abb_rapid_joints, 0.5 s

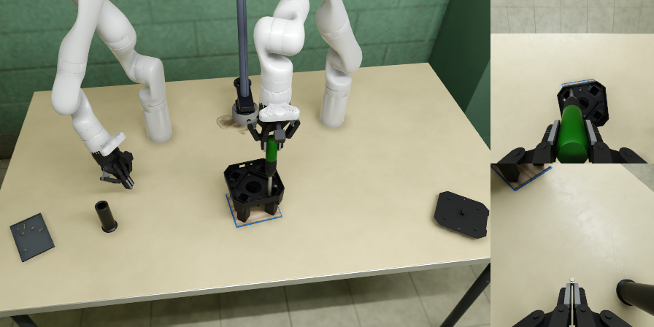R joints -25 26 18 132 125 -42 -34, 373 -411 98, 24 36 -90, 83 -56 0, 2. L joints 51 33 32 59 -17 92 -24, 494 15 333, -1 -1 -100, 0 -100 1, 31. Camera 1292 -143 1121, -68 7 -73, 12 99 -1
T_ROB_R: MoveAbsJ [-25.1,26.1,18.0,131.7,124.8,-41.7,-34.3], vmax, fine, tool0;
T_ROB_R: g_MoveTo 1.7;
T_ROB_L: MoveAbsJ [51.1,33.2,31.6,59.4,-17.1,91.5,-24.1], vmax, fine, tool0;
T_ROB_L: g_MoveTo 30.6;

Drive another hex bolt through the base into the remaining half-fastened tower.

T_ROB_R: MoveAbsJ [-33.5,41.6,0.4,127.2,128.1,-49.0,-13.3], vmax, fine, tool0;
T_ROB_R: g_MoveTo 0.0;
T_ROB_L: MoveAbsJ [51.1,33.1,31.6,59.3,-17.1,91.7,-24.1], vmax, fine, tool0;
T_ROB_L: g_MoveTo 20.9;
